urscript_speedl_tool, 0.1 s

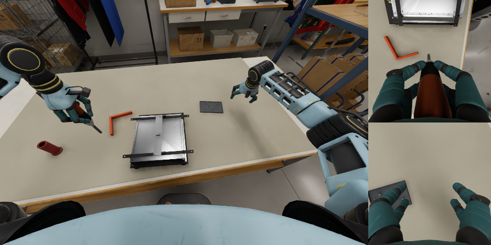R 330 489 520, 12 93 36, 95 0 -32, 88, tips 19 -52 131, 19 52 131, -19 52 131, -19 -52 131. L -370 359 272, -2 100 -2, 8 -2 -100, 13, tips 19 15 130, 19 -15 130, -19 -5 130, -19 5 129. Base. Head 0 55. Camera 608, 0 82 57, 100 0 0

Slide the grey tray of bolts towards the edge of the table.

speedl(in_tool([0.014, -0.006, 0.016, -0.12, 0.04, 0.21]), a=5) # right
rq_move(54) # right
set_thumb([0.000, 0.000, 0.000]) # right
set_index([0.000, 0.000, 0.000]) # right
set_middle([0.000, 0.000, 0.000]) # right
set_ring([0.000, 0.000, 0.000]) # right
speedl(in_tool([0.197, -0.001, -0.024, -0.04, 0.00, 0.05]), a=5) # left
rq_move(255) # left
set_thumb([0.000, 0.000, 0.000]) # left
set_index([0.000, 0.000, 0.000]) # left
set_middle([0.000, 0.000, 0.000]) # left
set_ring([0.000, 0.000, 0.000]) # left
set_base([0.000, 0.000, 0.00])
set_head([0.00, 0.00])
